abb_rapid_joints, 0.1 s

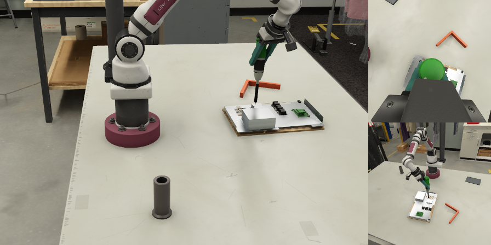R joints 1 34 86 3 88 -148, 407 104 955, -18 47 -87, 94 33 -1, 33. Camera 1 -1324 1496, 11 88 -47, 99 -11 2
MoveAbsJ [1.1,34.1,86.3,3.0,87.6,-147.8], vmax, fine, tool0;
g_MoveTo 33.2;

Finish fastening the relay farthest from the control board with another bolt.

MoveAbsJ [-1.2,40.6,74.4,1.7,91.6,-144.8], vmax, fine, tool0;
g_MoveTo 23.7;
